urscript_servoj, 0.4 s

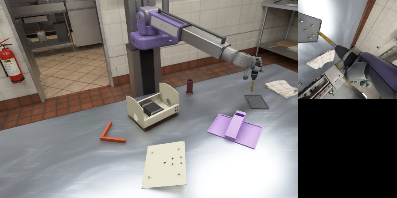R joints -19 79 275 69 -82 161, 737 447 190, 39 90 -21, -88 30 -37, 0, tips 36 65 103, 19 32 76, 6 29 74, -9 26 68, -19 29 64. Torso joints 692. Base. Camera 1534 -532 711, -80 26 -53, 35 94 -6
servoj([-0.3251, 1.3790, 0.275, 1.1981, -1.4251, 2.8134])
rq_move(255)
set_thumb([0.036, 0.065, 0.103])
set_index([0.019, 0.032, 0.076])
set_middle([0.006, 0.029, 0.074])
set_ring([-0.009, 0.026, 0.068])
set_little([-0.019, 0.029, 0.064])
set_torso([0.692])
set_base([0.000, 0.000, 0.0000])

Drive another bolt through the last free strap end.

servoj([-0.3048, 1.3517, 0.279, 1.2666, -1.4520, 2.8643])
set_thumb([0.033, 0.075, 0.096])
set_index([0.019, 0.031, 0.052])
set_middle([0.006, 0.029, 0.072])
set_ring([-0.009, 0.029, 0.053])
set_little([-0.015, 0.030, 0.062])
